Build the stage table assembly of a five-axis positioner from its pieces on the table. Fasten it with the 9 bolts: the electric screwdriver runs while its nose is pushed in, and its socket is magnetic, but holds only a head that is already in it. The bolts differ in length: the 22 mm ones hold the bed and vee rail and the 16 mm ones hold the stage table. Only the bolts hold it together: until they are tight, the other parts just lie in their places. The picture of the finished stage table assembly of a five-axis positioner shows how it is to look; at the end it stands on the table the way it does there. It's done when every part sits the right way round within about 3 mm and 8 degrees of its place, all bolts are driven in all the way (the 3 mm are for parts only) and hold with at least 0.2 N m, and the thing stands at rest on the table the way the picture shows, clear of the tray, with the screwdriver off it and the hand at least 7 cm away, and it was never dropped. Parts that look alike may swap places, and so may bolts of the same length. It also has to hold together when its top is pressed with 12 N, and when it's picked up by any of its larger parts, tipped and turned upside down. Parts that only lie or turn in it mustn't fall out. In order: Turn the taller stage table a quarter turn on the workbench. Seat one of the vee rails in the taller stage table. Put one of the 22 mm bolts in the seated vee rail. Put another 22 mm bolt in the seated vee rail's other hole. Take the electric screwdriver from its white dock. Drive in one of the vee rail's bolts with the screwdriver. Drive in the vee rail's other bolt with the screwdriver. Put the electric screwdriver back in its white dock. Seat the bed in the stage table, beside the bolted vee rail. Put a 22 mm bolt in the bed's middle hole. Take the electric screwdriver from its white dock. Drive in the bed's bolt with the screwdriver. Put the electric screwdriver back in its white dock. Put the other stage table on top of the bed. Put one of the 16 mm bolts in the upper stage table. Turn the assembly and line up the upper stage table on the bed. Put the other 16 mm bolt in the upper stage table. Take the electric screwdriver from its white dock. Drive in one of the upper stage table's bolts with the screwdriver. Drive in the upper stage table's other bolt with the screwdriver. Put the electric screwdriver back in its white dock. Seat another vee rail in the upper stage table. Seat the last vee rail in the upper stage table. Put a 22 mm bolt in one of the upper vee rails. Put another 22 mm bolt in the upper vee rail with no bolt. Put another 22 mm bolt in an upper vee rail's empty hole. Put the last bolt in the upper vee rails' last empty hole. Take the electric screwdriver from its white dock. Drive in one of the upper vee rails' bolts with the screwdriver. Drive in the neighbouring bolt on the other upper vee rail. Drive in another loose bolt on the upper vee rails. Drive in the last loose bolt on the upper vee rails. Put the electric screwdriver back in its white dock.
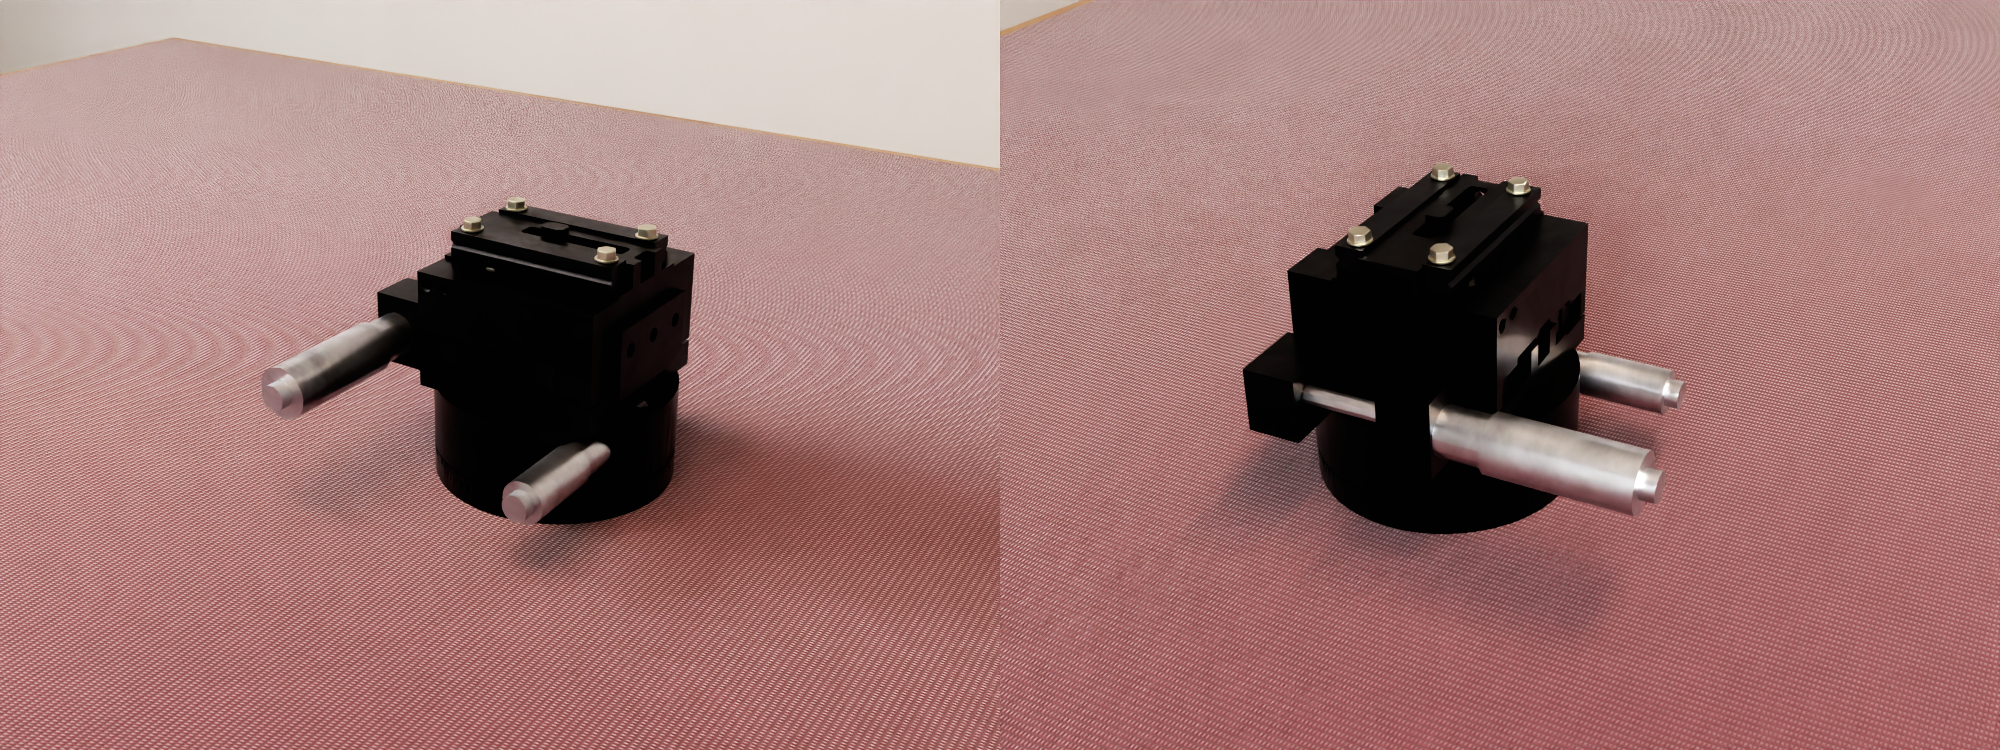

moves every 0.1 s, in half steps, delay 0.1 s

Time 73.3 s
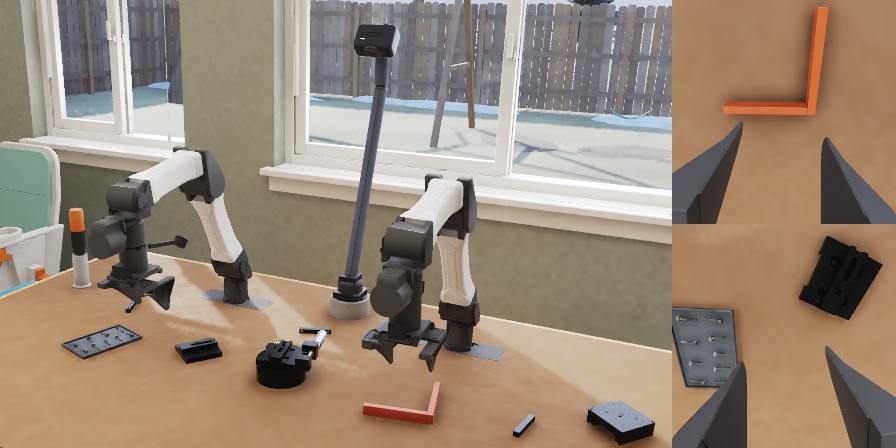C517 R403657614502600502591499458075 L537658551500600502591500458075

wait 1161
L498500501500500500496
L486498502498498501500
L470494503498496501492
L446490508497496503500
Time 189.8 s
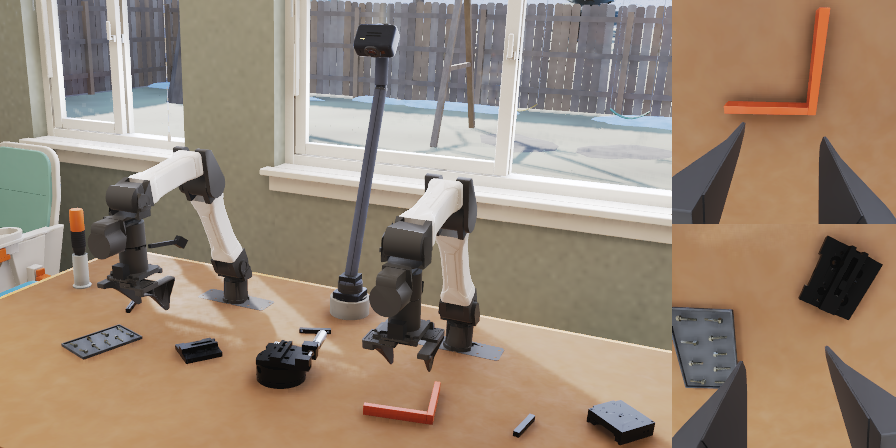C517 R403657614502600502591499458075 L536658551500600501591500458065

L428488511495496504492
L410486521493494504500
L396484530494492506491
L386482539494490506500
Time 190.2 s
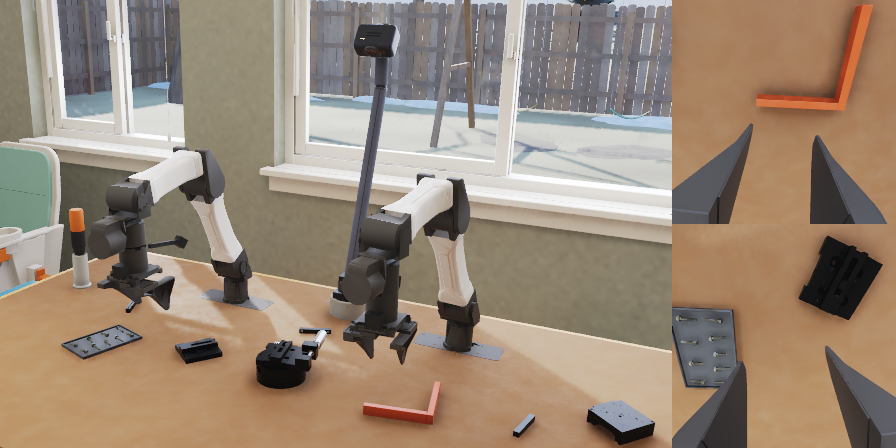C517 R403657614502600502591499458075 L523656553498600498592501461049

L384480544494490508492
L382480553496490507500
L385480560497490509496
L391480569497490509500
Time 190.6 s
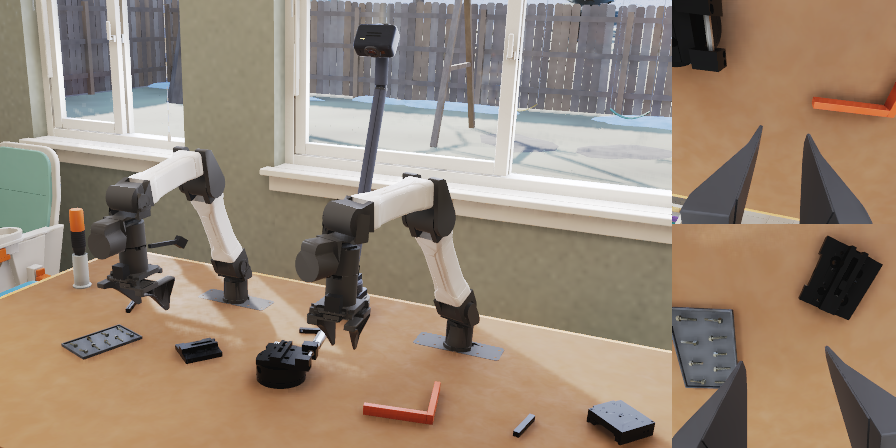C517 R403657614502600502591499458075 L503652561492600494594505466036

L399480573499490509500
L404478577499490509500
L408480576499492509500
L418482575500492508500
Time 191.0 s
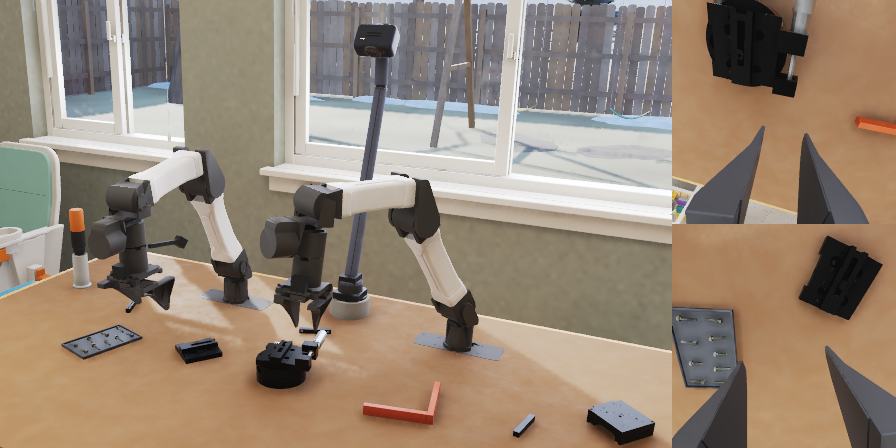C517 R403657614502600502591499458075 L486648573487599492595511471036

L431490569502494508500
L451504553503496503500
L469520537503498497500
L482530522503500495500
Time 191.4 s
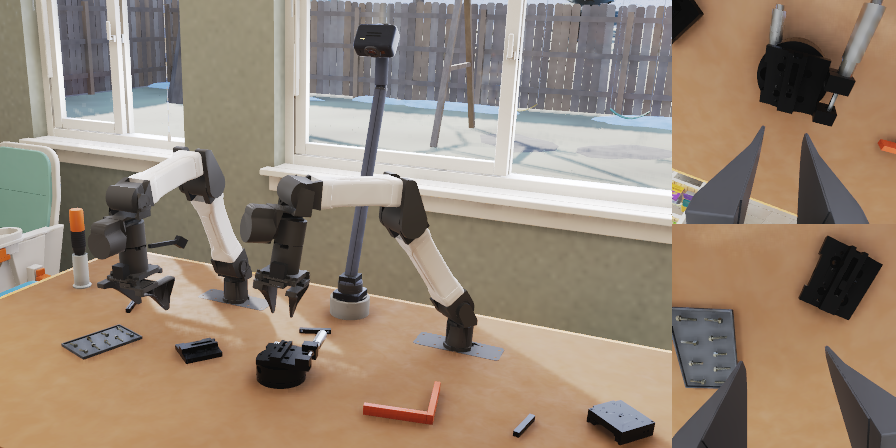C517 R403657614502600502591499458075 L475647584483598493596515475036

L491532511502500493500
L497524505
L498518501
hold
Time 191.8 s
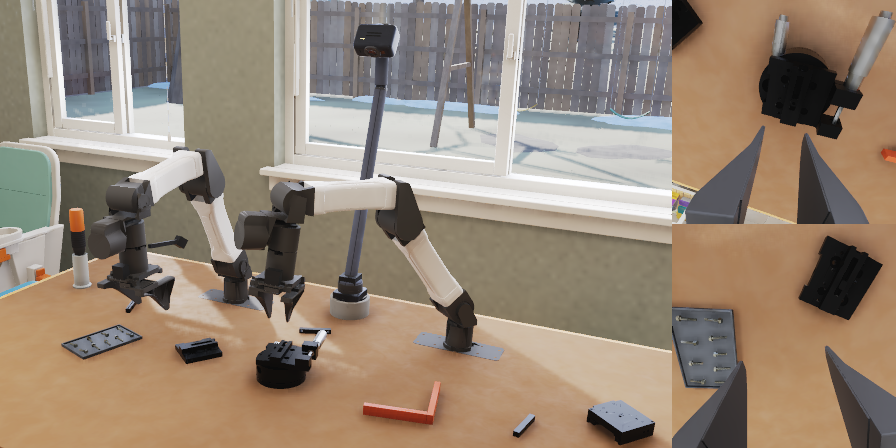C517 R403657614502600502591499458075 L473650586485599494596513475036

hold
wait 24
L500510500501500498500
L502522499505500494500
L502536501507500489500
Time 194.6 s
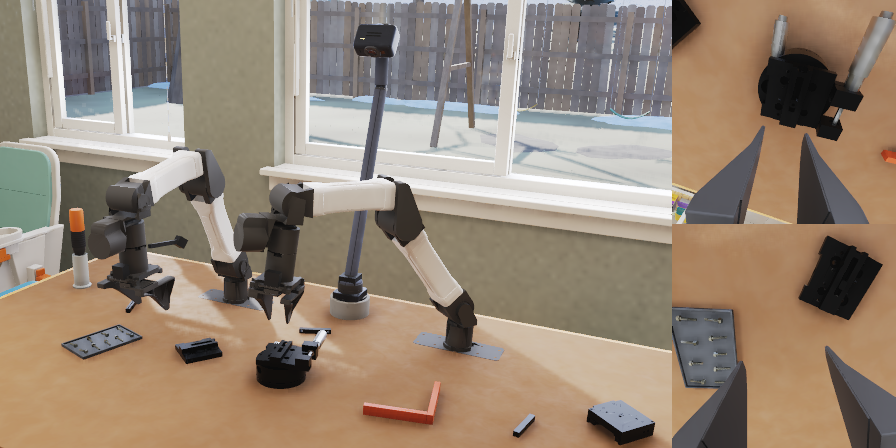C517 R403657614502600502591499458075 L474651586486599495596512475036

L504544501511500488500
L508546500511500488500
L508538498509500489500
L508532500508500491500
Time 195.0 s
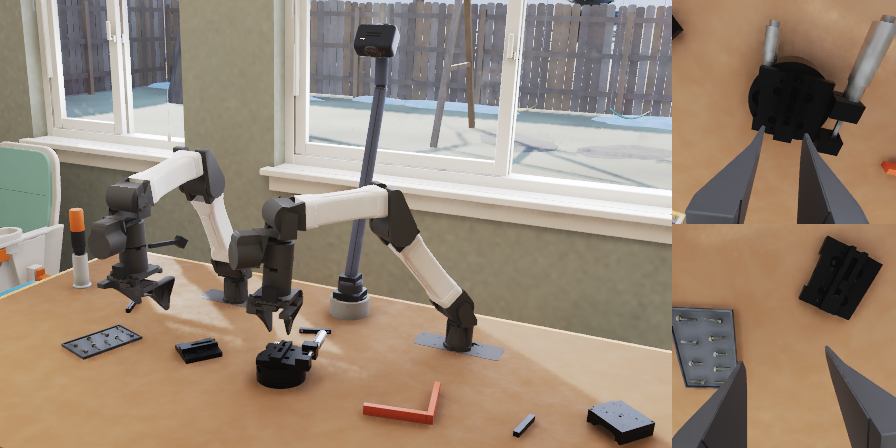C517 R403657614502600502591499458075 L474658586492600500597508475036

L506522500506502494500
hold
L502508501
hold
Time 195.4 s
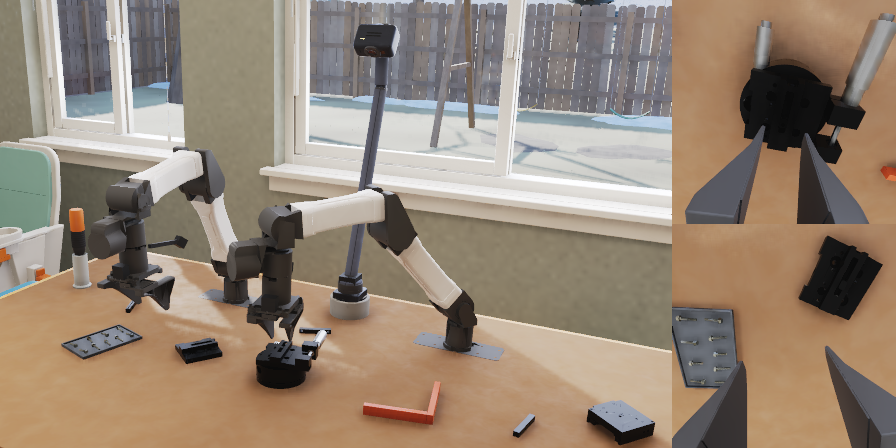C517 R403657614502600502591499458075 L475661586495600502597505475036

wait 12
L501510502
L501518504503500497500
L501528504
L499534504503500495500
L497536505
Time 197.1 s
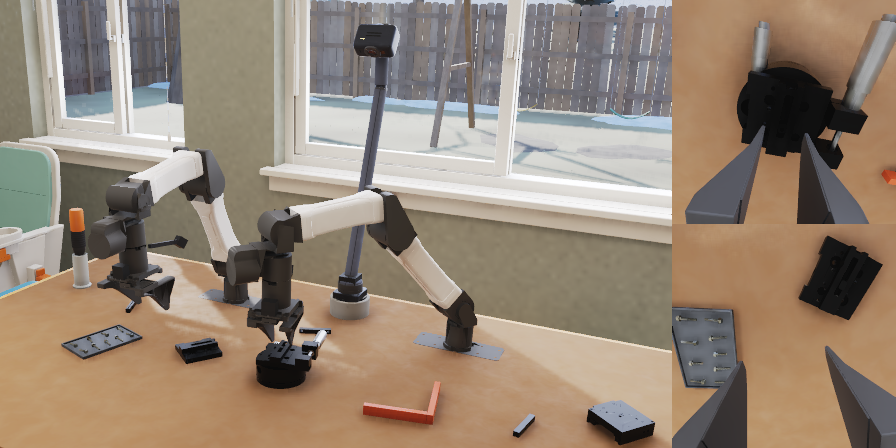C517 R403657614502600502591499458075 L475663587496600503597505475036

L497532505
L497528505501502498500
hold
hold
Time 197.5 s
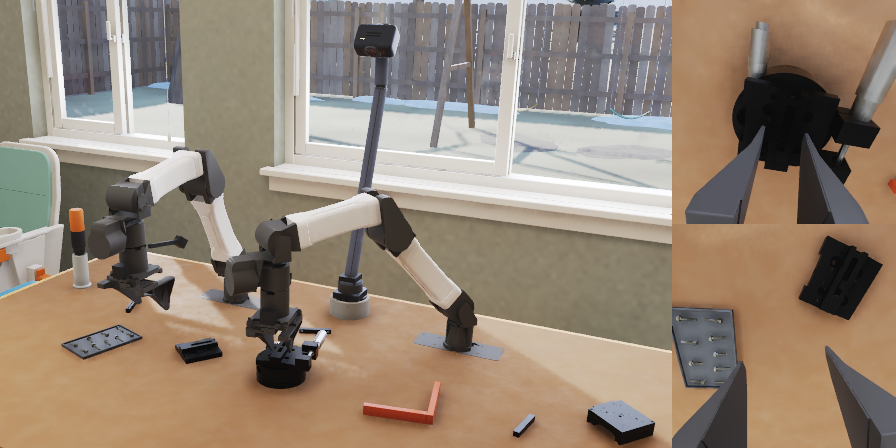C517 R403657614502600502591499458075 L474668587497600504597504474036

L501508504501500498500
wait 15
L501508504501500498464
hold
hold
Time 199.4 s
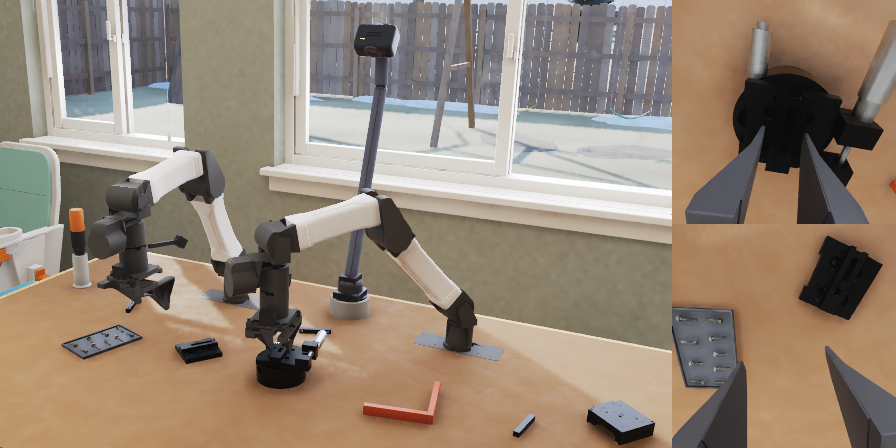C517 R403657614502600502591499458075 L474668587497600504597503474025

hold
L502506508504506499500
L507504517506518498500
L511502528507530496500
L515502537509542495500
L520500546511548495500
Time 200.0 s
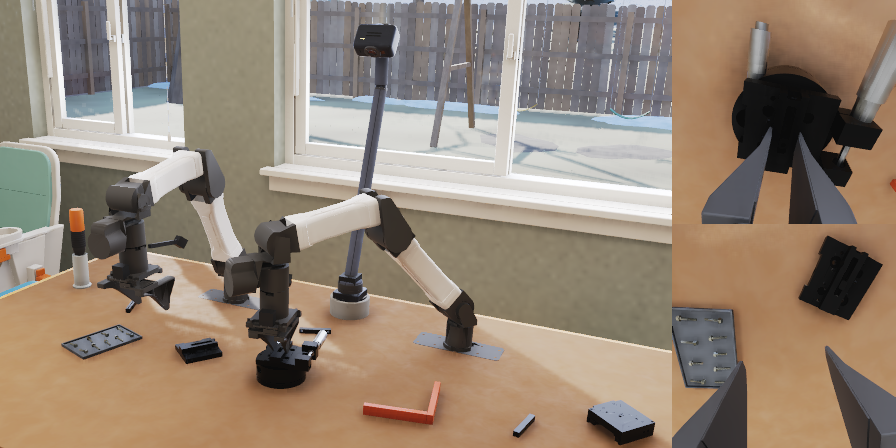C517 R403657614502600502591499458075 L475668588498600504596503471023

L525498555515550493500
L531498562518550490500
L537496568522550489500
L541494571523550487500
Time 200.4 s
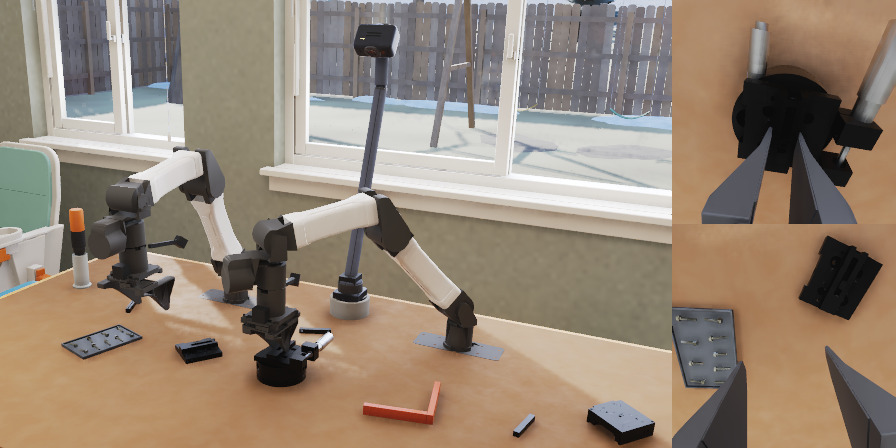C517 R403657614502600502591499458075 L475668590497600504588505452023

L542494571523548487500
L542494571523548485500
L544496570523546485500
L544494570523548485500
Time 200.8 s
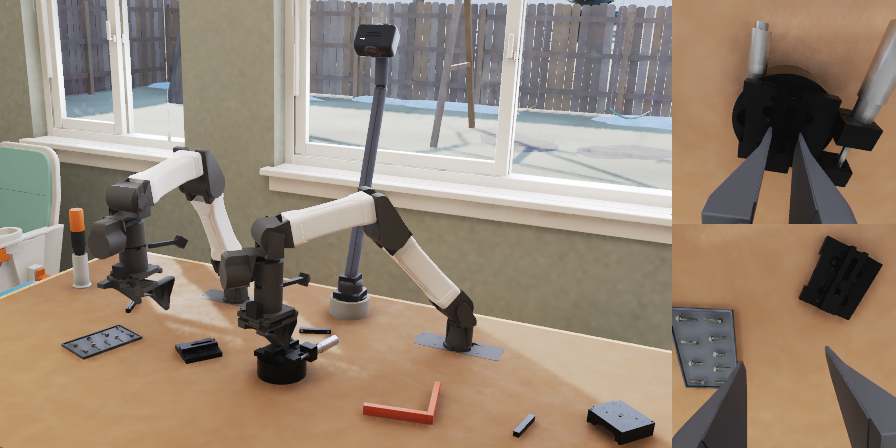C517 R403657614502600502591499458075 L475668592496600504575505434023

L547496571523548485500
L548496569523546485500
L550496568522544483500
L552496568522546483500
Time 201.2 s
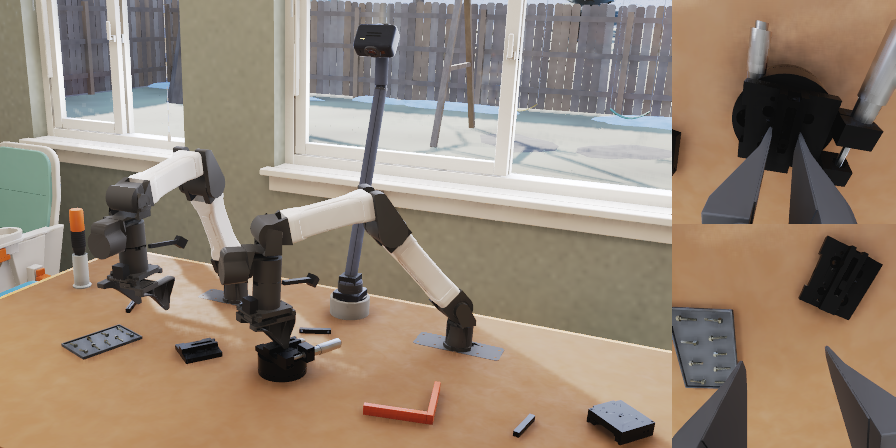C517 R403657614502600502591499458075 L475668595495600504559506420023

L554498567523546480500
L554498567523546480500
L555498569523546480500
L555498569521546481500
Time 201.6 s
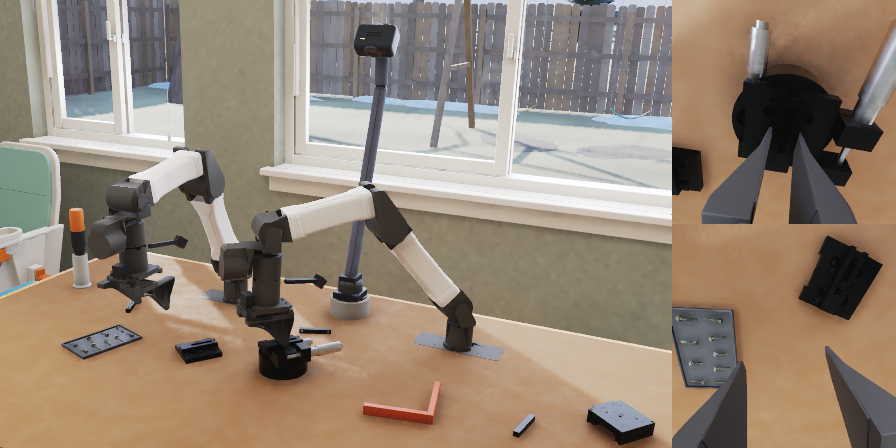C517 R403657614502600502591499458075 L475668597494600504541506409023

L555498569521546479500
L556500569523546478500
L560500567522546477500
L562500567522544477500
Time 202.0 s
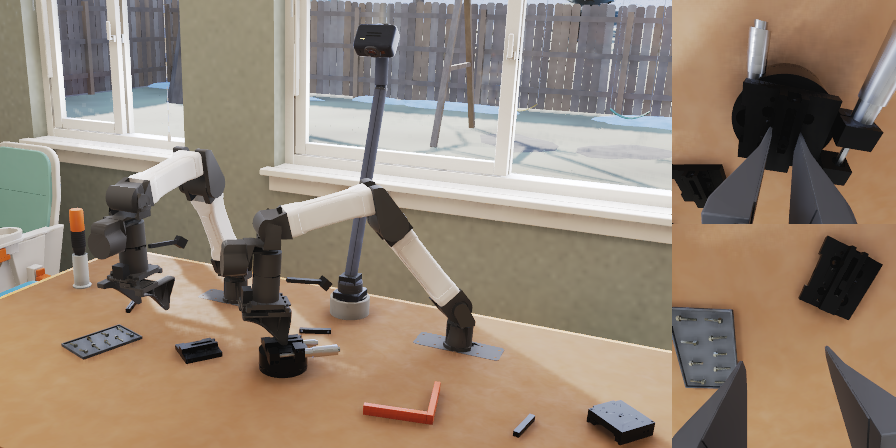C517 R403657614502600502591499458075 L475668599493600504521505402023

L565500568522544477500
L567500568522546475500
L569500569520546475500
L570500566519544473500
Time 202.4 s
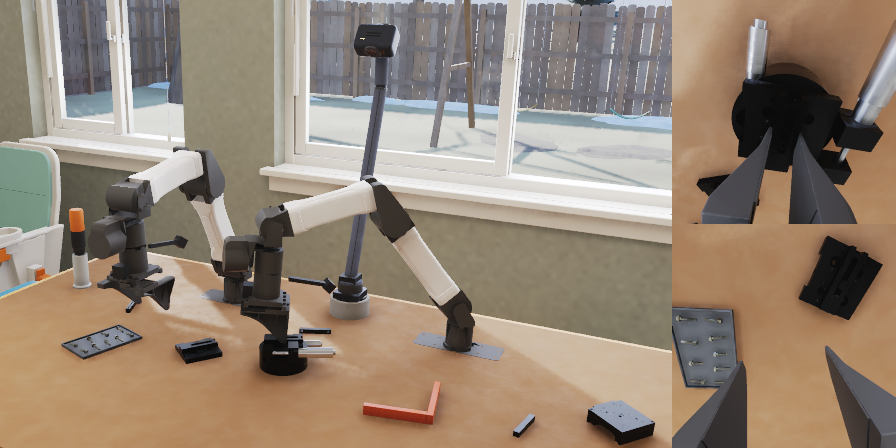C517 R403657614502600502591499458075 L475668602491599505499505400023

L575500567520542471500
L577500567520538469500
L582500563519532467500
L583500560519524465500
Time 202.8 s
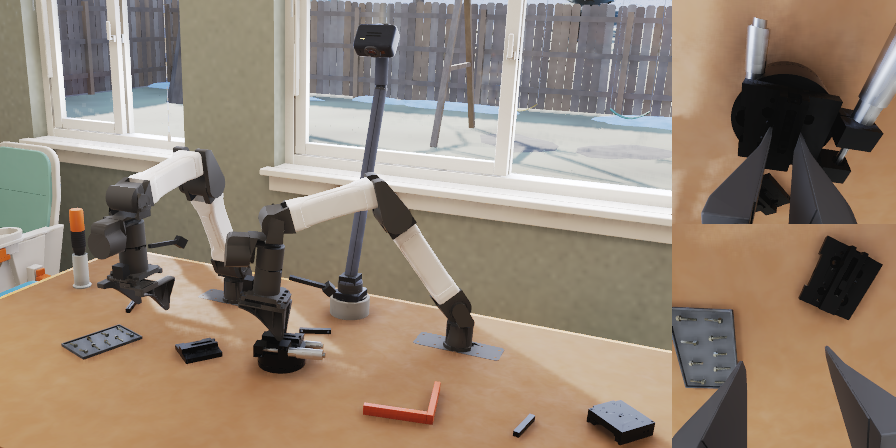C517 R403657614502600502591499458075 L474668604489599506477503403023

hold
L587502553517506461500
hold
hold
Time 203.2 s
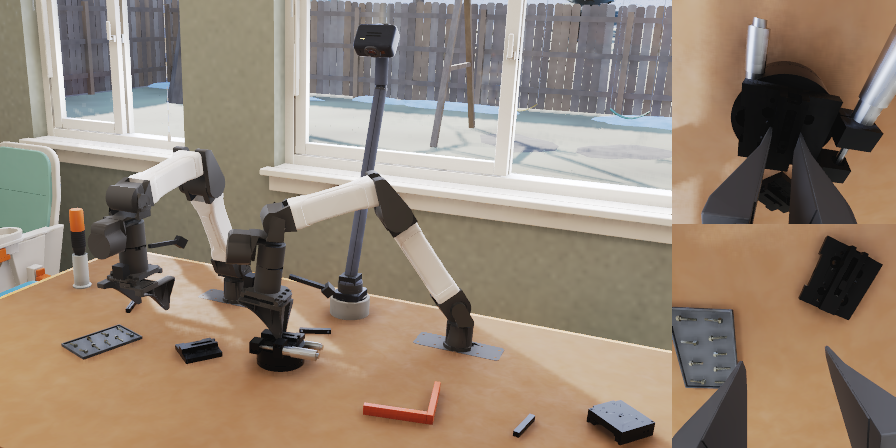C517 R403657614502600502591499458075 L473668605488599506468502405023

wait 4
L582500548516502464500
L564500537512502471500
L543502525509500481500
L522502512503500491500
L507502504501500498514
L507502502499500498513
hold
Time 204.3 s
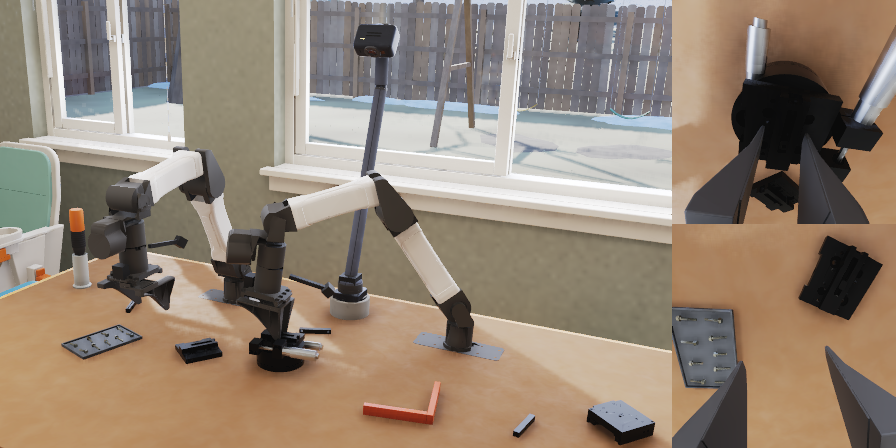C517 R403657614502600502591499458075 L473668605486599505468501405037

hold
L507498504501500498500
L507484502
L506472500
L502460499
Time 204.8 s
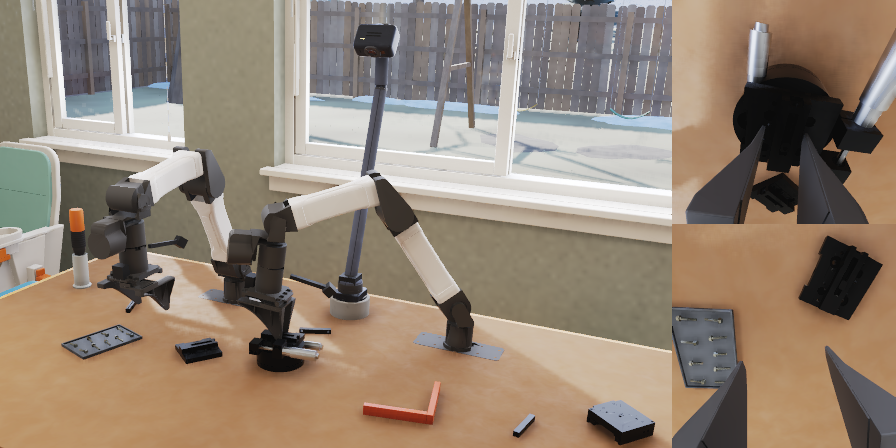C517 R403657614502600502591499458075 L474668605487599506468501405036

L498458501
L500462500
L501468498
L500482500500500500500
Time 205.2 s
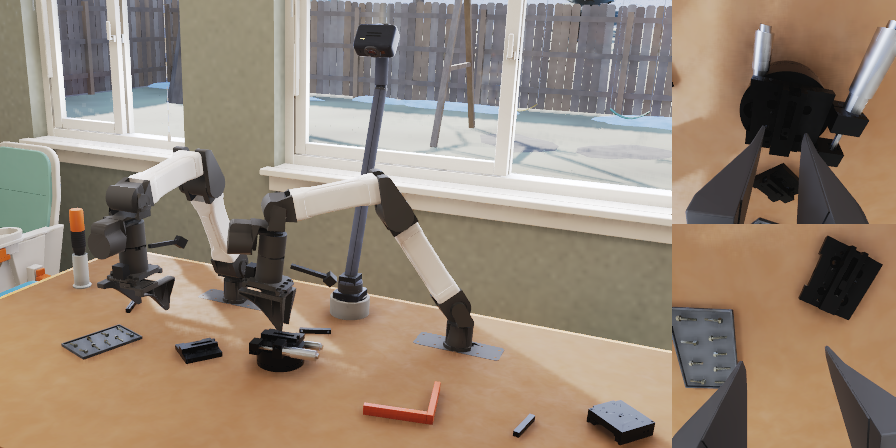C517 R403657614502600502591499458075 L474662604488599506468501405036

hold
hold
L500498500
hold
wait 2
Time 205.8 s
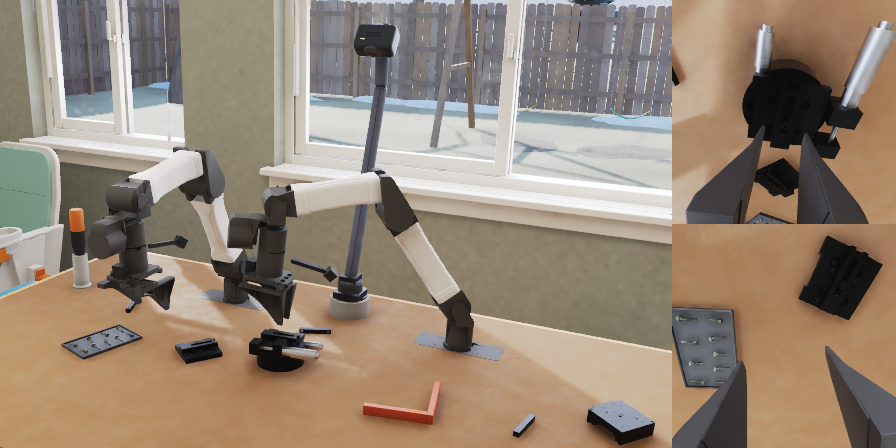C517 R403657614502600502591499458075 L474659605488599506468501405036

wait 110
L502500506500496500503
L506500519498490501500
L512500534497484503496
L520500552494478506500
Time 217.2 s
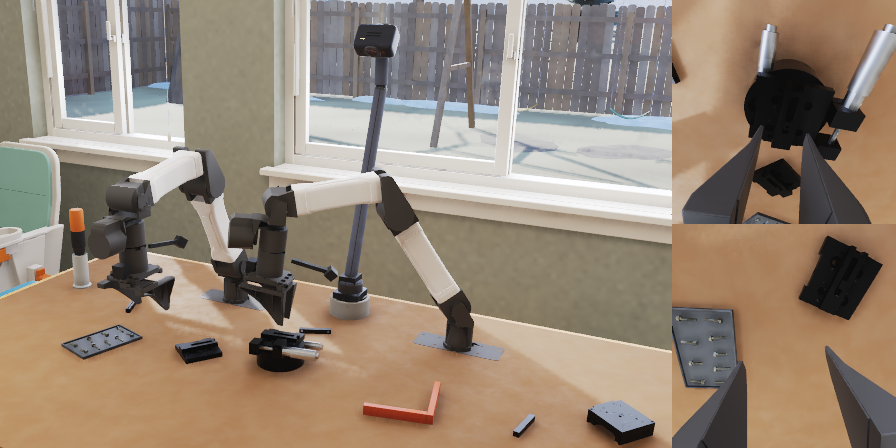C517 R403657614502600502591499458075 L475660606487599505471501404039

L526500565492470509495
L530502572493464512500
L535506575494462514496
L542512575495460516500
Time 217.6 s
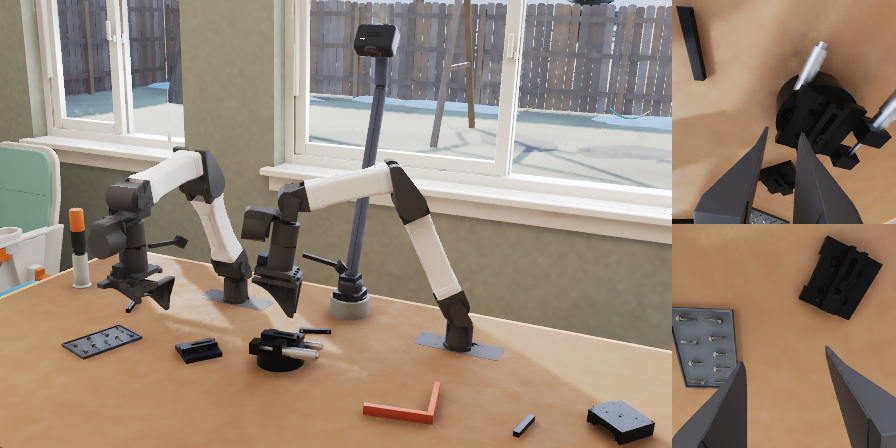C517 R403657614502600502591499458075 L479660617482598498489496401026

L546516574497460518500
L550520568500460519500
L550522562501462518500
L550522556501464518500
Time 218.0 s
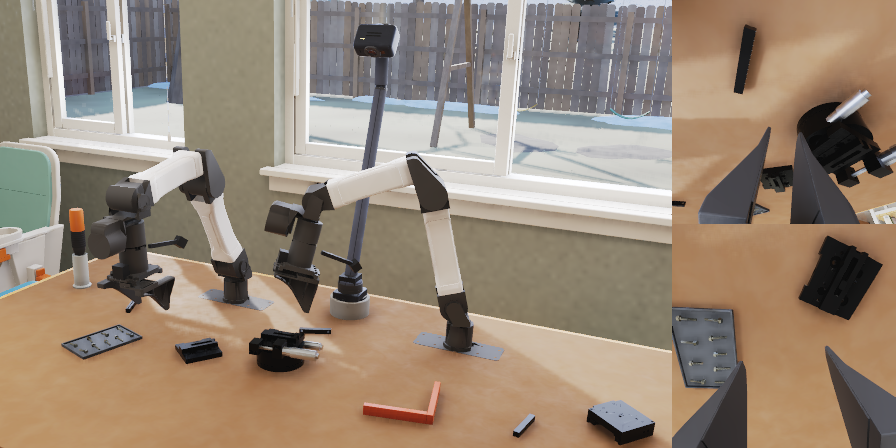C517 R403657614502600502591499458075 L487663630473596492513495401026

L548522548503468518503
L541520540503472518500
L535518531505478515496
L528514523503482511500
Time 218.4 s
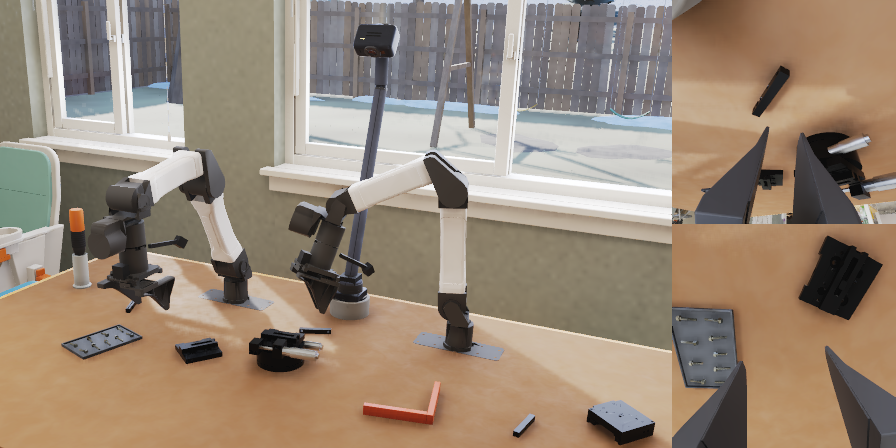C517 R403657614502600502591499458075 L494667638465593488531499405029

L522512516502488508500
L513506509502492506500
hold
hold
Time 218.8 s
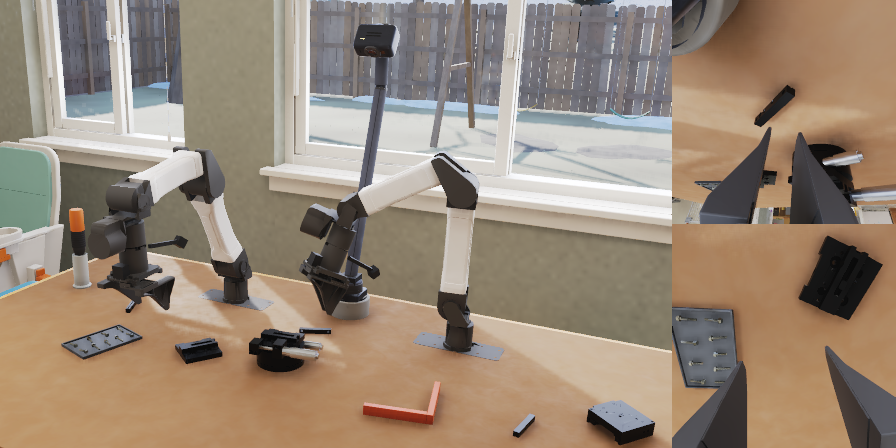C517 R403657614502600502591499458075 L497668641462592487538503407025

L501500502
hold
hold
hold
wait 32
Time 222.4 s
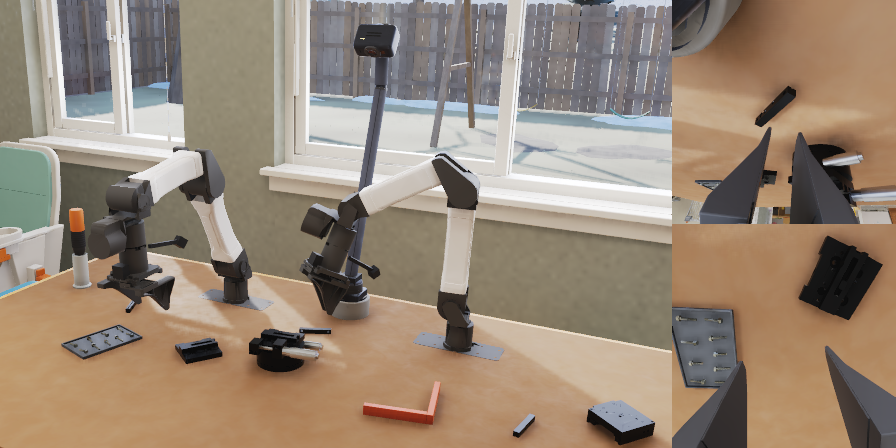C517 R403657614502600502591499458075 L498668641462592487538503407025

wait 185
L503498489498498501500
L511498474498496499500
L520498456497496497500
L529498439496494493500
L542498425495492491500
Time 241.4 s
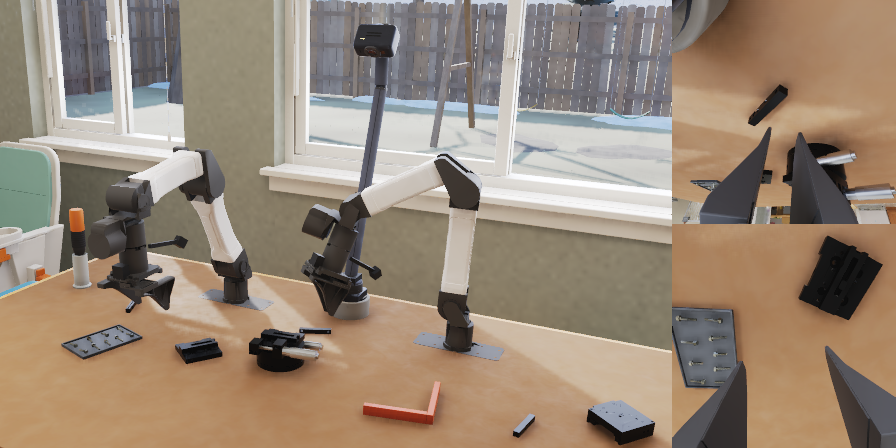C517 R403657614502600502591499458075 L499668637463592486539501408025

L555496412497490489500
L569498406498488486500
L580500405498486486500
L585502403499486484500
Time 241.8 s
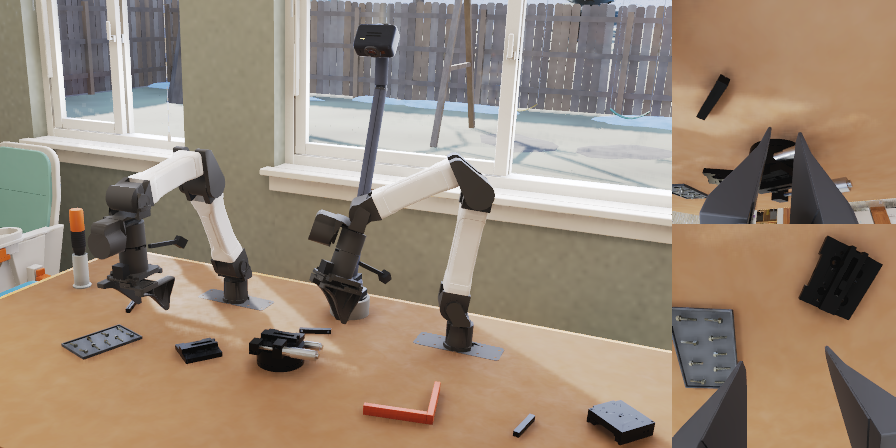C517 R403657614502600502591499458075 L507668623469593481544496410025

L585500401500486481500
L580498398502484480500
L572498394505482482500
L570498393507482483500
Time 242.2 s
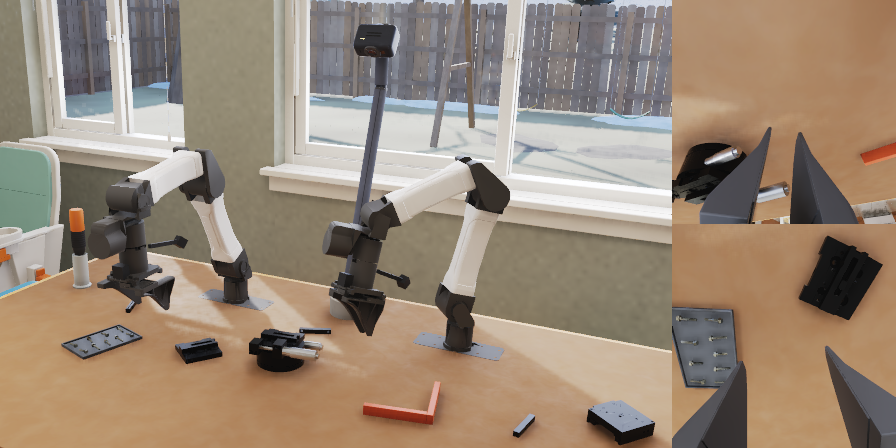C517 R403657614502600502591499458075 L520668605481596478551491415025

L567498392508482485500
L572500394510482486500
L580502400513482488500
L589502408514484490500
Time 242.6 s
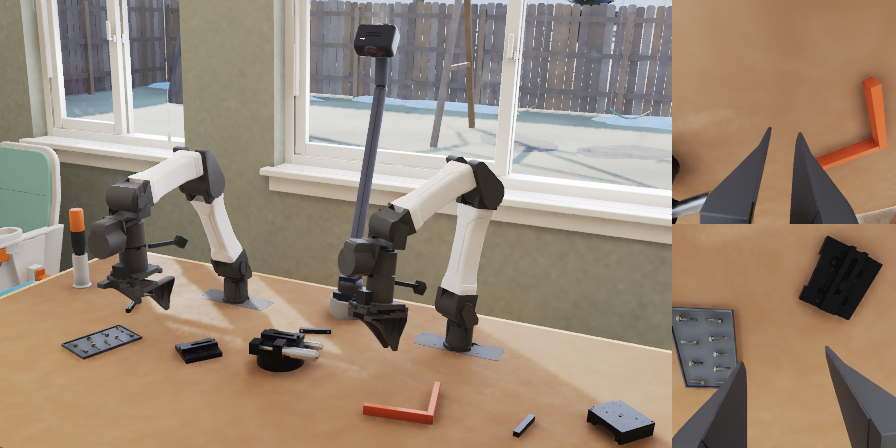C517 R403657614502600502591499458075 L532668587492598480560489420025

L598502416515484493500
L599498420515484495500
L596496418514484498500
L589492414512486498500
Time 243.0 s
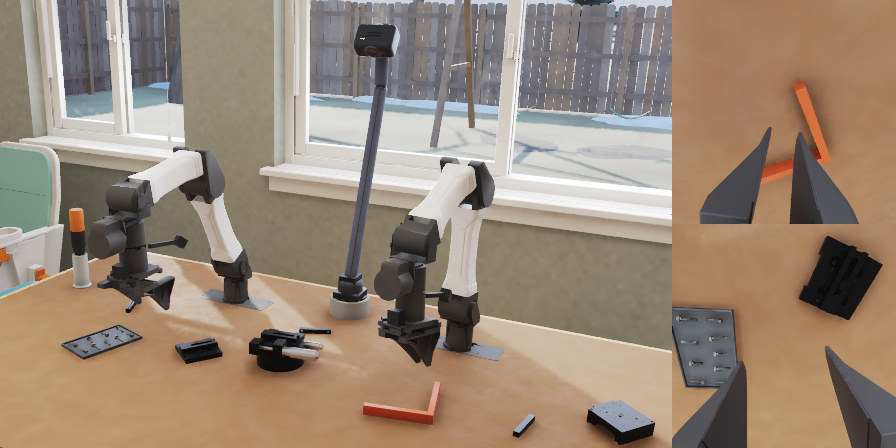C517 R403657614502600502591499458075 L548668571499599488567491426025

L585492409513488500500
L582496406511488501500
L585500407511488503500
L591508414509488503500
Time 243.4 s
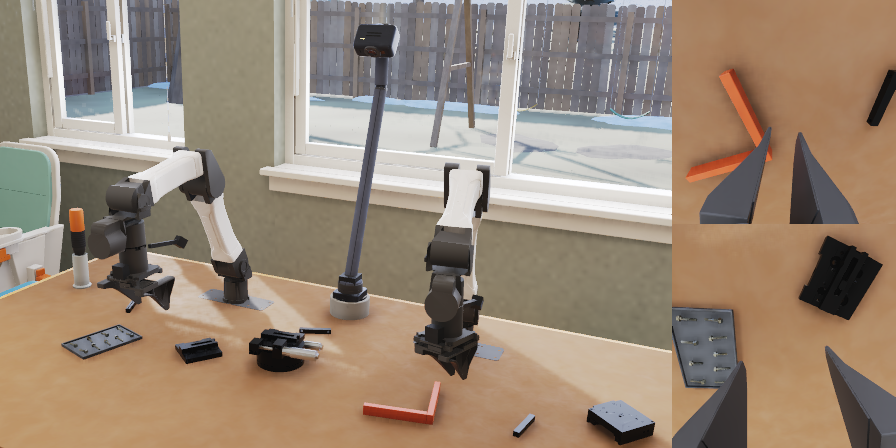C517 R403657614502600502591499458075 L562667555501600494572495431025

L595514421509490503500
L591518435507490504500
L584520445507492504500
L564524462505494503500
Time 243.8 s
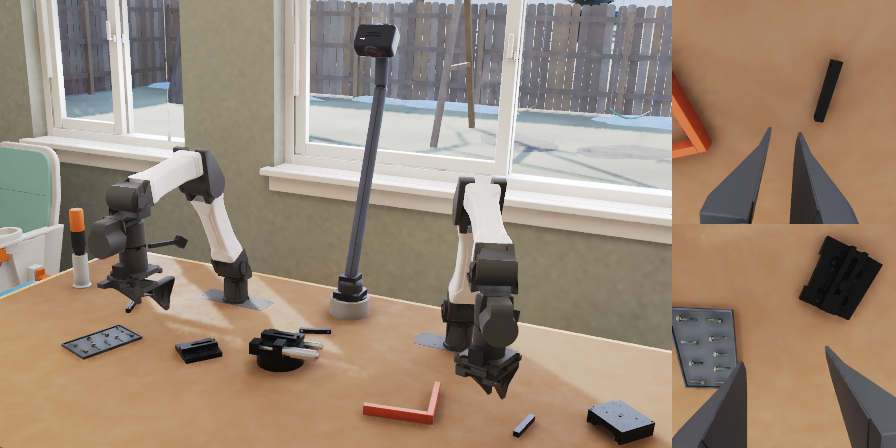C517 R403657614502600502591499458075 L578668541499600499577500436025

L541532477
L522534491
L509532495501498502500
L502526499
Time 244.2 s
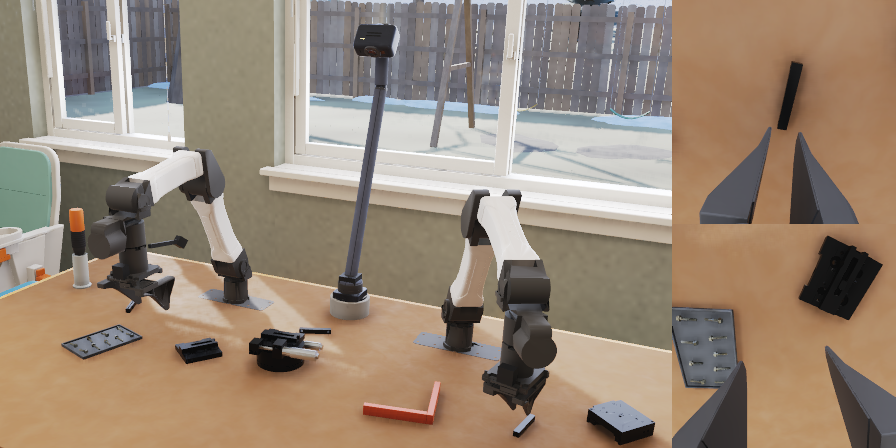C517 R403657614502600502591499458075 L587673536498600501578502438025

hold
hold
hold
hold
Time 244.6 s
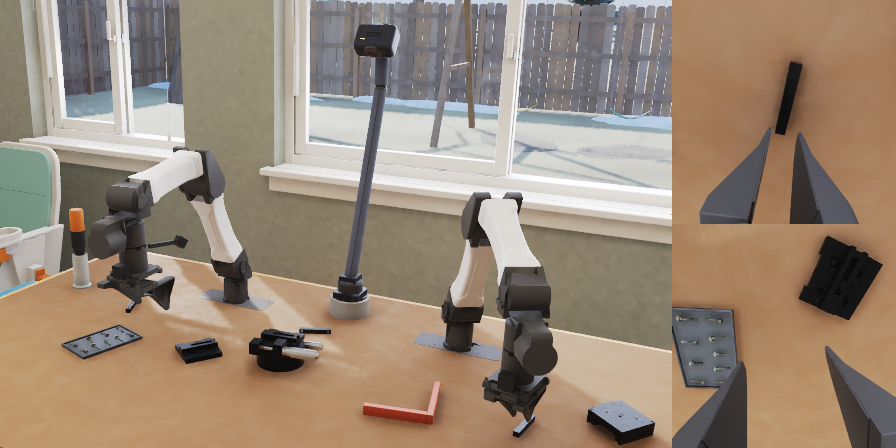C517 R403657614502600502591499458075 L587675536498600500579502438025

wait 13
L501508502
L501518502
L501526504
L502532506
L502532506500500500500
L502530506
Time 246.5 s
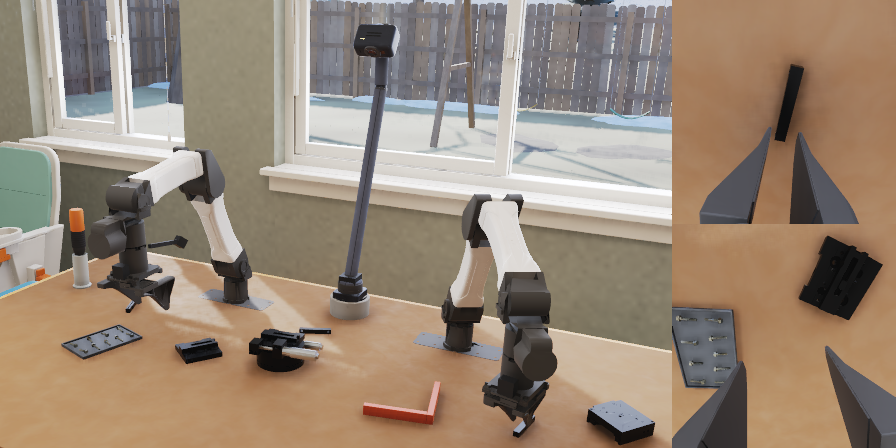C517 R403657614502600502591499458075 L587678537498600501579502439025

L501528504
L499522504
hold
L503508503502500499500
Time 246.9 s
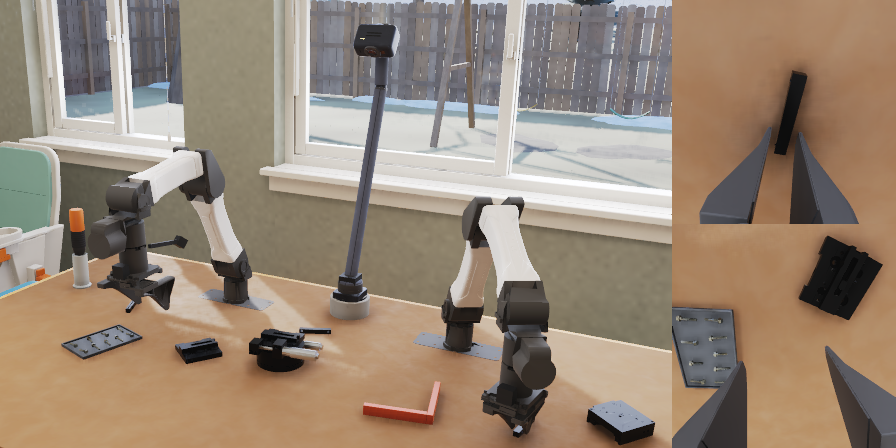C517 R403657614502600502591499458075 L587682537498600500579501438025

hold
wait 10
L500504500
L495502497
L496498495500502500500
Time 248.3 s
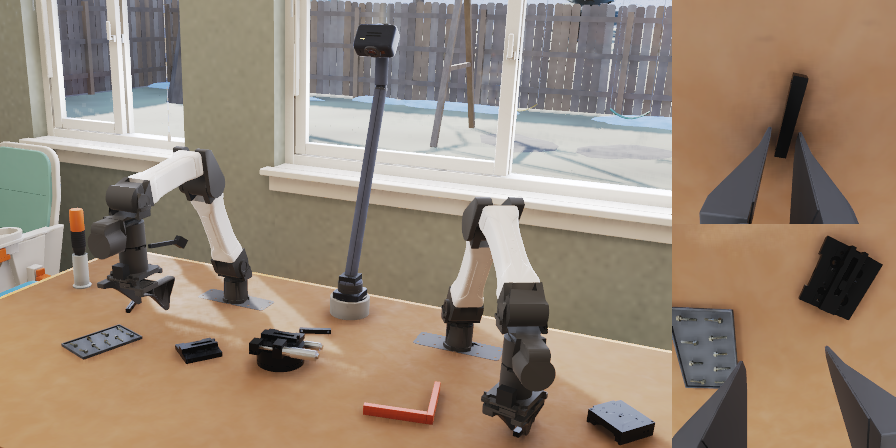C517 R403657614502600502591499458075 L587683537498600501579502438025

hold
hold
hold
L498500499
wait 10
L498500499500502500476
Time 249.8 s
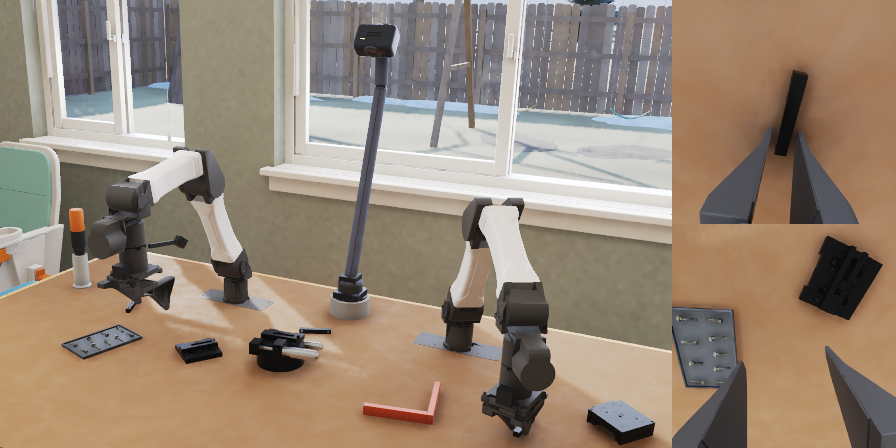C517 R403657614502600502591499458075 L586683537498600500579502438025

hold
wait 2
L498498499
L498488501500500500500
L500476500
